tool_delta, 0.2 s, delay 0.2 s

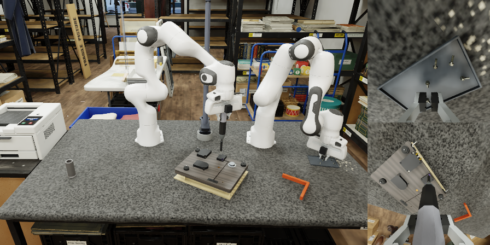R 203 586 1266, 1 100 -2, 92 0 40, 32. L 790 848 1295, 0 100 0, 70 0 -72, 7. Camera 879, 0 44 90, 100 0 0

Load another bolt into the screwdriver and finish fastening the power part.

R502501511500500500490 L499499513500500500502
